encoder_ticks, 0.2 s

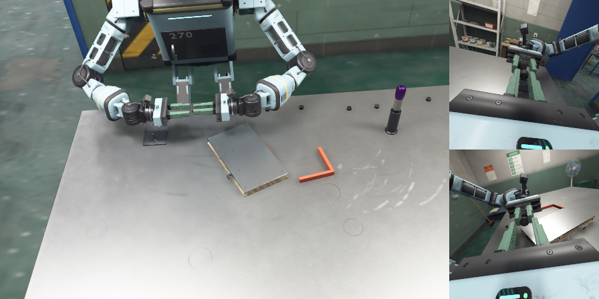R joints 65 40 -56 99 -39 43 -88, 470 -27 164, 0 100 0, 100 0 0, 32. L joints 64 37 -55 99 -44 42 -85, 470 10 164, 0 -100 -1, -100 0 0, 18. Torso joints 409. Base. Camera 1808 178 1287, -70 -4 -71, 2 100 -8
2783,2499,1407,3175,1605,2536,1047,32,2772,2468,1421,3177,1552,2525,1082,18,409,0,0,2048

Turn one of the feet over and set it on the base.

2792,2550,1408,3188,1601,2558,1069,32,2810,2490,1393,3174,1528,2527,1127,16,409,0,0,2048
